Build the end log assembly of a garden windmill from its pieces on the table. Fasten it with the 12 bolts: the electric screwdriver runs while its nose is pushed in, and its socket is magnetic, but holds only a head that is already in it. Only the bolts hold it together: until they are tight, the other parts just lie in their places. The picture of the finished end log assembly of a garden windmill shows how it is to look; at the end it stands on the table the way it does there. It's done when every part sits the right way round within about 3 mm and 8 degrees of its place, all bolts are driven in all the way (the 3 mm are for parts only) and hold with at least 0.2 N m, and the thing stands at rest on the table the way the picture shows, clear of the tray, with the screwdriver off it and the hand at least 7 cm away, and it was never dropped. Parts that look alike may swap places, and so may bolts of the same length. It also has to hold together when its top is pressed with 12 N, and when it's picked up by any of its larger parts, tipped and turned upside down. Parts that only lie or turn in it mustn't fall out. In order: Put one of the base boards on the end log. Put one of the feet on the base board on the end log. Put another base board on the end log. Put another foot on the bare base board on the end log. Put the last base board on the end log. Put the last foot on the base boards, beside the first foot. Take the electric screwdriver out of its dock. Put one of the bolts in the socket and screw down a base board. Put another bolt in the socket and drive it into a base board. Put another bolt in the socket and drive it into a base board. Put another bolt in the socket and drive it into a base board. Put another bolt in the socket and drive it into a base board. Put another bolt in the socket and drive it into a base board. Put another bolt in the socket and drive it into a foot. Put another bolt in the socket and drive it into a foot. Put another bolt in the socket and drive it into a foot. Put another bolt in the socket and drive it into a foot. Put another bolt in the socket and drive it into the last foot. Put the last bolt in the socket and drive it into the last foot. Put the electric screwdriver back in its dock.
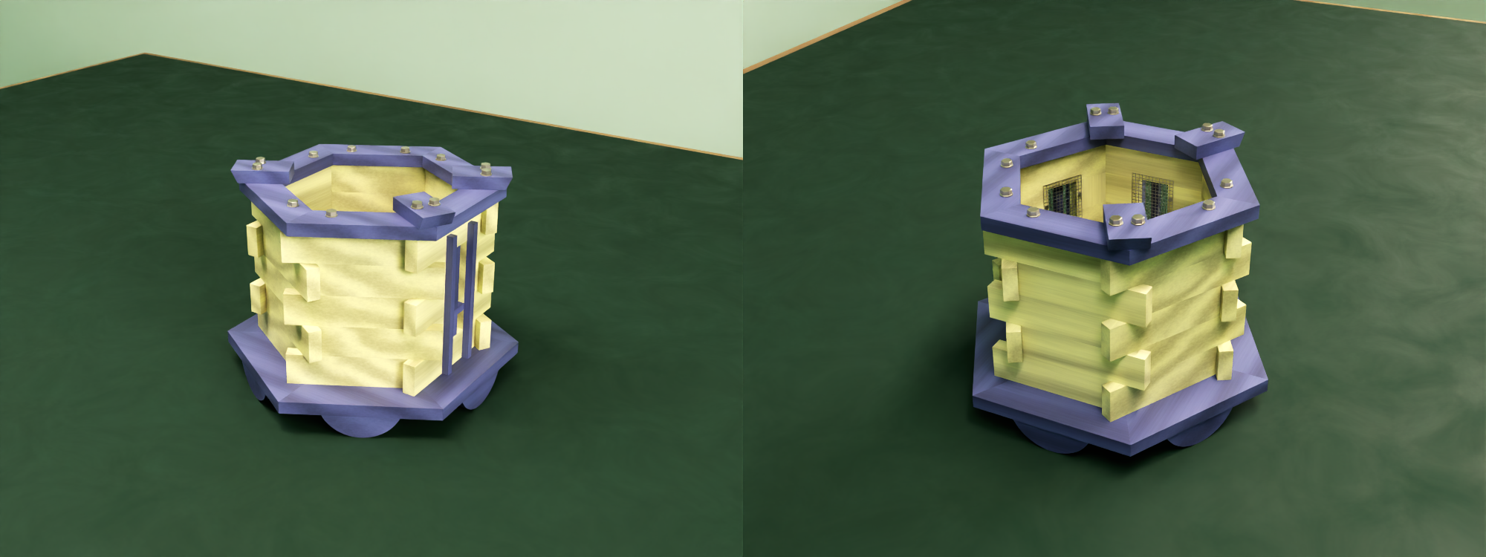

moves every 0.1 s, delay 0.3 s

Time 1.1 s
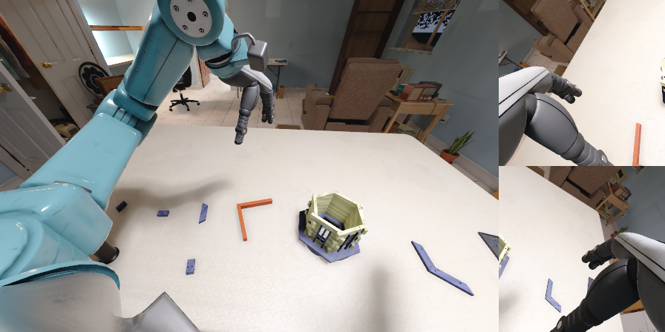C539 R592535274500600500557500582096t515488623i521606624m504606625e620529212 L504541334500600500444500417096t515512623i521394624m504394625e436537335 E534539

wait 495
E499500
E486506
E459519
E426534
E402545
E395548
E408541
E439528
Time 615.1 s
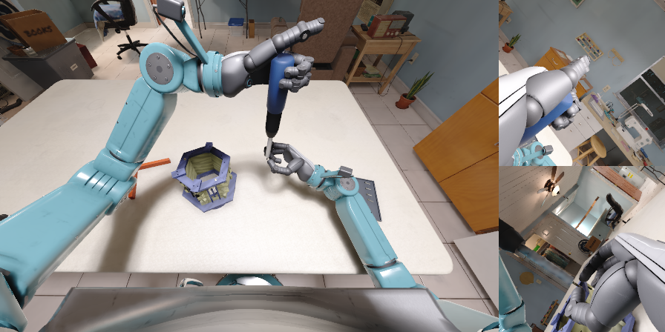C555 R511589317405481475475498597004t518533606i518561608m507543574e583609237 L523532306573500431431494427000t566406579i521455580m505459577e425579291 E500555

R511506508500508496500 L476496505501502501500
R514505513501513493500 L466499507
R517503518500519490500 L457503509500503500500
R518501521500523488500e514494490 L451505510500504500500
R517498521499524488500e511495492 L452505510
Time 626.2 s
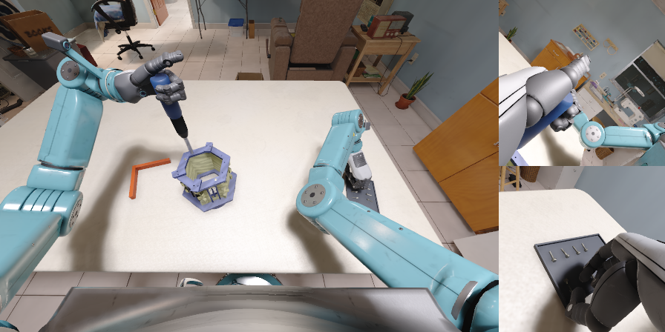C555 R590630322515599504529499404004t518533606i518561608m507543574e541587282 L465547316563503423423495436000t567406579i522458578m505462575e400580277 E500555

L500508502
hold
L500508501
hold
hold
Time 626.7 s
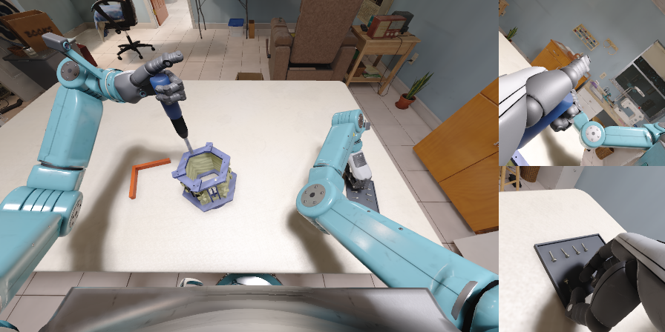C555 R590630322515599504529499404004t518533606i518561608m507543574e541587282 L465547316563503423423495436000t567406579i522458578m505462575e400580277 E500555

L500508502
hold
L500509502
hold
L500508501
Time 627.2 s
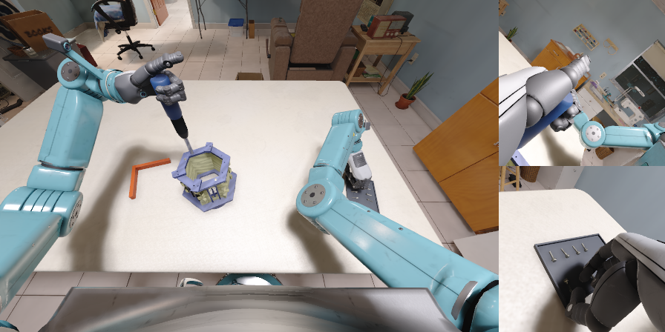C555 R590630322515599504529499404004t518533606i518561608m507543574e541587282 L465547316564503423423495436000t567406579i522458578m505462575e401580277 E500555

hold
Li500500493
L499508502
Lm500499492
hold
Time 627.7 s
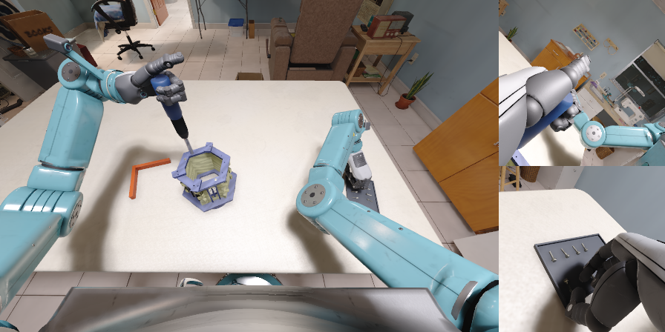C555 R590630322515599504529499404004t518533606i518561608m507543574e541587282 L465547316563503423423495436000t567406579i522458578m505462575e400581277 E500555

L500508502
L500509501
hold
Lm500499491
L500508502
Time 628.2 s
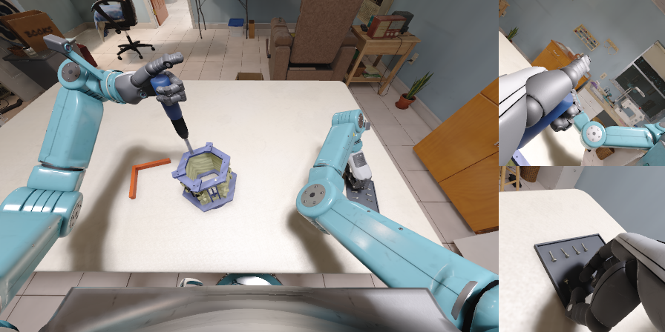C555 R590630322515599504529499404004t518533606i518561608m507543574e541587282 L465547316564503423423495436000t567406579i522458578m505462575e400581277 E500555

hold
hold
hold
L500509502
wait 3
L500508501
hold
hold
L499509502
hold
hold
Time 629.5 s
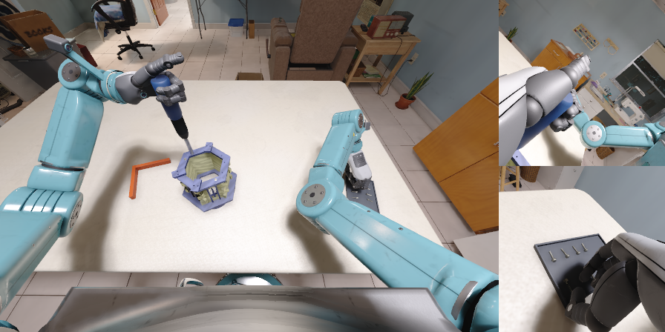C555 R590630322515599504529499404004t518533606i518561608m507543574e541587282 L465547316564503423423495436000t567406579i522458578m505462574e400581277 E500555

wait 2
L500509502496500499500t499499501i500500494m500499493
L501509501i500497497m500495499
L502509500t499499501i501491502m500488506
Lt496498500i501488504m500485508
L502509501t494496500i501490502m500487506
L501508501t493496500i500492498m500490502
Li500499499m500498500
L500508501t496498500i500501498m500500498
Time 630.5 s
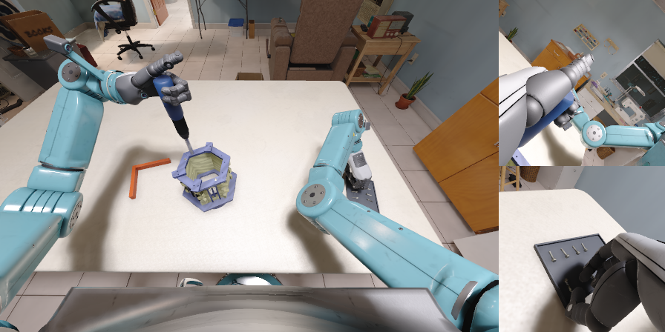C555 R590630322515599504529499404004t518533606i518561608m507543574e541587282 L466548316564504423423495436000t568407580i522447584m505450583e401581277 E500555

Li500501497m500501497
Li500502496m500501496
Li500502495m500502495
Lm500502495
L500509501i500502495m500502494
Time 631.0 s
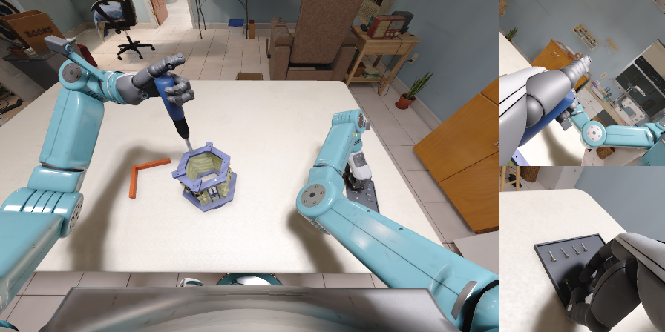C555 R590630322515599504529499404004t518533606i518561608m507543574e541587282 L466548316564503423423495436000t567406580i522446584m505449584e401581277 E500555

Li500502495m500502494
hold
L500508502i500502495m500502494
hold
Li500502495
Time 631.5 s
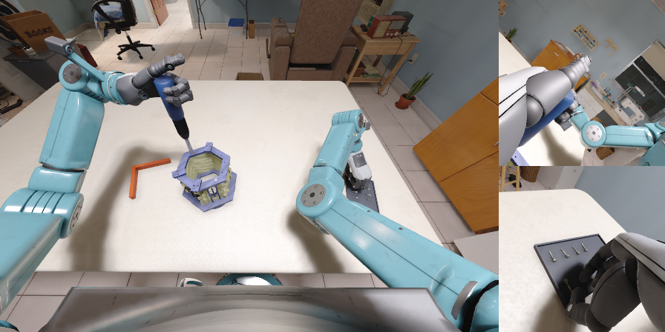C555 R590630322515599504529499404004t518533606i518561608m507543574e541587282 L466548316564503423423496436000t567406580i522449583m505451582e400581277 E500555

hold
Lm500501494e522517500
Li500502495
hold
Lm500501494
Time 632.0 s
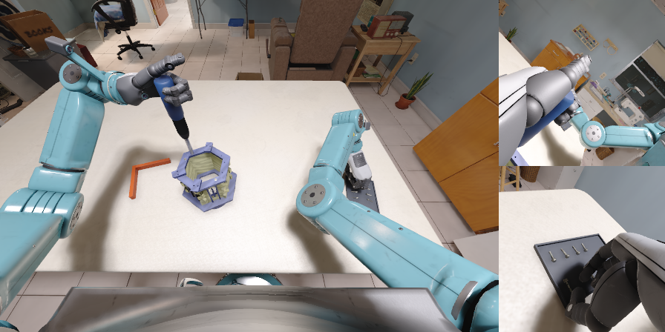C555 R590630322515599504529499404004t518533606i518561608m507543574e541587282 L466548316564503423423495436000t567406580i522450582m505452582e401581277 E500555

Li500502494
L500505502
L502501502496500501500m500501494
L510501501496500505500
L520504500497500511500
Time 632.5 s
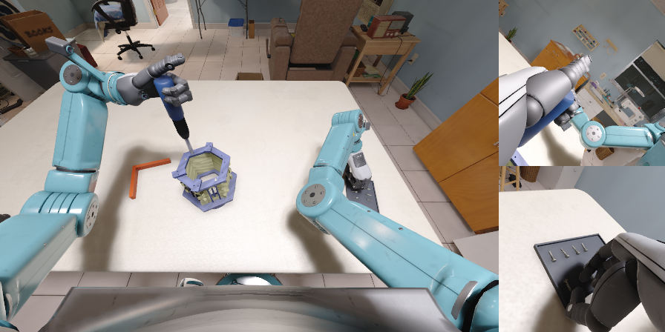C555 R590630322515599504529499404004t518533606i518561608m507543574e541587282 L466548316564503423423495436000t567406580i522451582m505453581e406584277 E500555

L528508499499500515500m500501494
L531512499499500518500
L531515499499499519500
L529515500499499518500
L519511501499499512500m500501495
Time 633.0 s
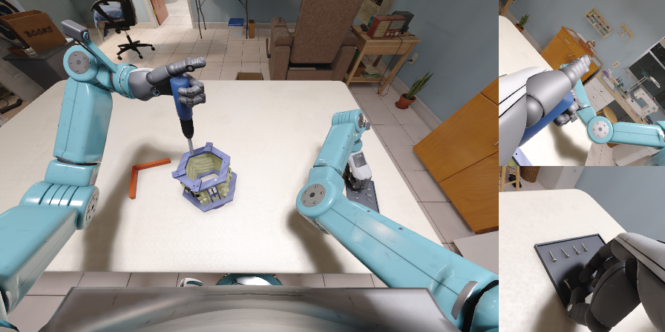C555 R590630322515599504529499404004t518533606i518561608m507543574e541587282 L477549315562514423426479437000t567406580i522452582m505454581e407580282 E500555

L508505501i500501495
L501498501
L499492501499499499500
L494485501499500492500i500501496m500501496
L490480501500500486500
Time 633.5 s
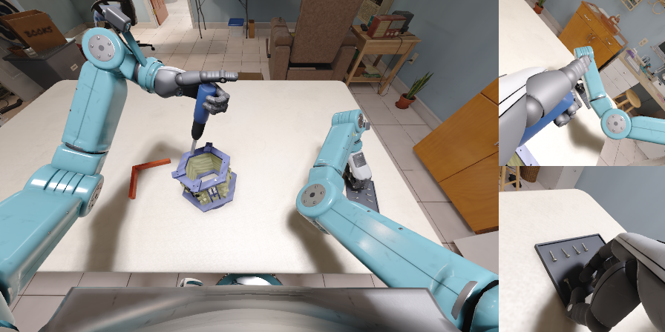C555 R590630322515599504529499404004t518533606i518561608m507543574e541587282 L485553315559525423431466436000t567406580i522452582m505454581e410576286 E500555

L487479501500500483500
L486479501500500482500
L488481501499502484500i500501494m500501494
L490484500499503487500
L494491500499503493500
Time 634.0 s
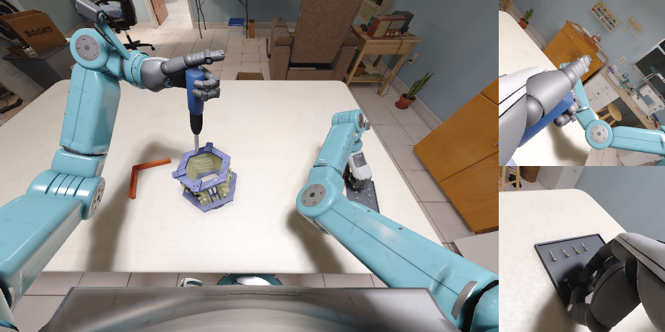C555 R590630322515599504529499404004t518533606i518561608m507543574e541587282 L480543316563509423425483437000t567406580i522452582m505454581e410579284 E500555

L498497500
hold
hold
Li500501495
hold
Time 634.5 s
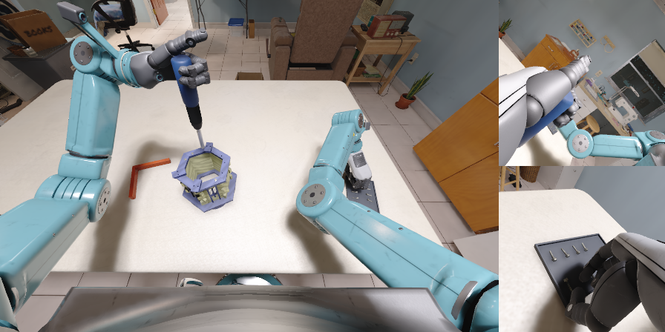C555 R590630322515599504529499404004t518533606i518561608m507543574e541587282 L477538316561500421421492440000t567406580i522452581m505455580e412581284 E500555

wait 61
R502500500
R504500500
R505501500
R504501500
R503500500
R502500500
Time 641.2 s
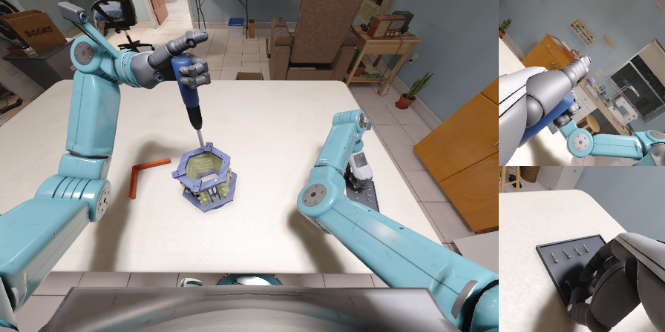C555 R592630322515599504529499404004t518533606i518561608m507543574e542587282 L477538316561500421421491440000t567406580i522452581m505455580e412581284 E500555

R502501500
R501503500
R500504500e504503499
R500505500
hold
